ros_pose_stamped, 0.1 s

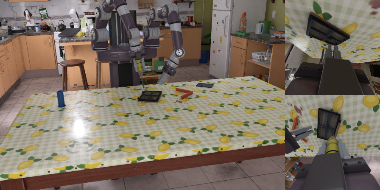R 386 39 196, -1 16 -99, 0 -99 -16, 36. L 420 161 106, 0 -56 -83, 100 -1 1, 9. Base. Camera 2035 -252 602, -93 17 -33, 19 98 -3
right_pose: {position: {x: 0.3863, y: 0.0387, z: 0.1964}, orientation: {x: -0.997, y: -0.001, z: 0.004, w: 0.079}}
right_gripper: {position: 0.0365}
left_pose: {position: {x: 0.4204, y: 0.1612, z: 0.1058}, orientation: {x: 0.679, y: 0.672, z: -0.207, w: 0.210}}
left_gripper: {position: 0.0091}
base: {forward: 0.0000, left: 0.0000, turn_left: 0.000}

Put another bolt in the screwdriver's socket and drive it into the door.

right_pose: {position: {x: 0.3819, y: 0.0681, z: 0.1806}, orientation: {x: -1.000, y: 0.003, z: 0.000, w: 0.010}}
right_gripper: {position: 0.0270}
left_pose: {position: {x: 0.4219, y: 0.2134, z: 0.1012}, orientation: {x: 0.687, y: 0.680, z: -0.181, w: 0.182}}
left_gripper: {position: 0.0096}
base: {forward: 0.0000, left: -0.0002, turn_left: 0.000}
